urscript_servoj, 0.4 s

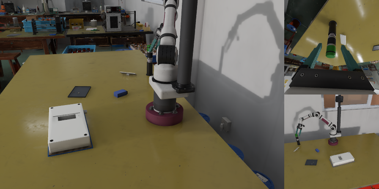R joints 111 45 70 15 65 -97, -100 -556 942, 33 -37 -87, 74 67 -1, 66. Camera 314 918 1303, -20 -89 -41, -97 22 0
servoj([1.9399, 0.7796, 1.2219, 0.2665, 1.1336, -1.7009])
rq_move(44)

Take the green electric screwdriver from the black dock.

servoj([1.9065, 0.8584, 1.2009, 0.3104, 1.0558, -1.6845])
